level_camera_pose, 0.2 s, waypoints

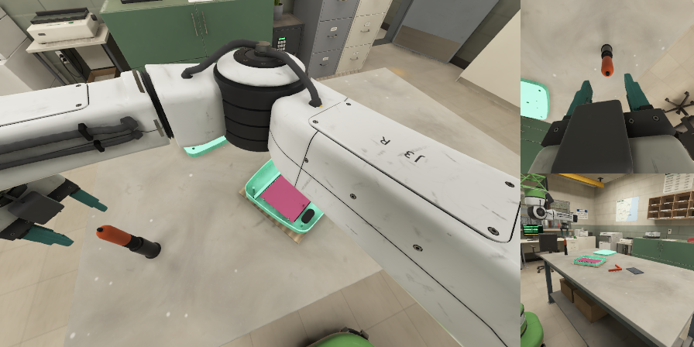R -336 324 110, 0 100 0, -42 0 -91, 60. Base. Head -20 56. Camera 1356, 0 83 56, 100 0 0
R416581278500600500458500409060 B500500500 E500500

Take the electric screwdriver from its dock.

R416584278
